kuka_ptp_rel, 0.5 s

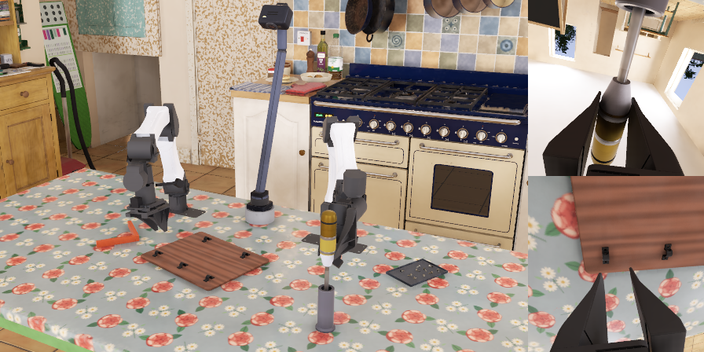R joints 24 27 76 71 84 27, 392 -112 856, 5 13 -99, 4 99 13, 33. L joints -31 3 127 -38 62 -1, 516 476 956, 100 4 -5, -4 100 -2, 36. Camera 1764 1012 1600, -83 -47 -32, -49 87 -1

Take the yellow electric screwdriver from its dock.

R: PTP_REL {A1 -0.80, A2 -7.76, A3 -0.83, A4 1.38, A5 -13.44, A6 -22.79}
R: GRIP(41.1)
L: PTP_REL {A1 3.10, A2 -5.53, A3 -10.58, A4 16.21, A5 -1.14, A6 -0.26}
L: GRIP(26.3)
